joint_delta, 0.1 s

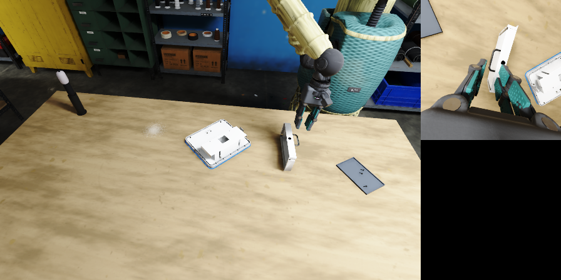R joints 167 41 18 124 -61 -59 43, 603 -319 154, 19 -8 -98, 1 -100 9, 28. Torso joints 393. Base. Camera 1299 -559 750, -67 -12 -73, -17 99 -1

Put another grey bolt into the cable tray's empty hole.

R495458501525414588615500 B500500500
